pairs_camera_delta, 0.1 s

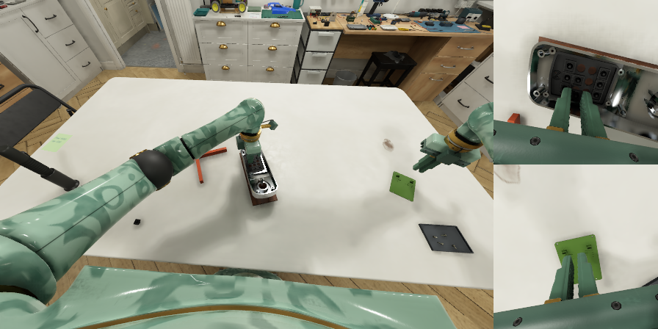R 602 11 571, -1 58 82, 83 46 -31, 8. L 11 -25 630, 0 57 82, 22 80 -55, 14. Base. Camera 1311, 0 -57 -82

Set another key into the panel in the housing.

R: position x=+0 y=+1 z=+2 rotation rx=+0.0 ry=+0.2 rz=-0.1 grip=+1 | L: position x=+0 y=+0 z=+0 grip=-5 | base forward=+0 left=+0 turn_left=+0.0
